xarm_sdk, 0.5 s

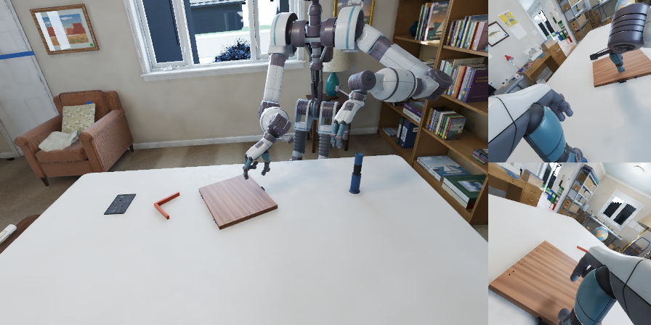R 773 0 100, 12 -8 -99, 83 -55 14, 40, tips 22 18 146, 22 103 153, 8 54 93. L 564 321 240, -1 0 -100, -99 11 1, 68, tips 21 -17 153, 33 -104 155, 9 -105 154. Base. Camera 1666 562 760, -72 -50 -49, -53 85 -9
right.set_servo_cartesian([772.7, 0.3, 100.5, 171.9, 0.2, 56.5])
right.set_gripper_position(289)
right.move_thumb(22.2, 17.8, 146.2)
right.move_index(21.5, 103.1, 152.9)
right.move_middle(8.0, 54.2, 92.8)
left.set_servo_cartesian([563.9, 321.1, 240.4, 179.7, 0.0, -96.5])
left.set_gripper_position(483)
left.move_thumb(21.5, -16.6, 153.4)
left.move_index(33.4, -104.3, 154.6)
left.move_middle(8.8, -104.8, 154.3)
base.move(0.0, 0.0, 0.0)

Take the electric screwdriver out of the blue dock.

right.set_servo_cartesian([772.6, 0.3, 100.6, 171.9, 0.2, 56.5])
right.set_gripper_position(201)
right.move_thumb(24.9, 25.8, 132.7)
right.move_index(23.6, 93.5, 140.9)
right.move_middle(8.0, 54.2, 92.6)
left.set_servo_cartesian([570.8, 395.2, 240.4, 179.8, 0.1, -104.2])
left.set_gripper_position(358)
left.move_thumb(21.5, -24.1, 153.4)
left.move_index(33.4, -94.3, 154.6)
left.move_middle(8.8, -93.9, 154.4)
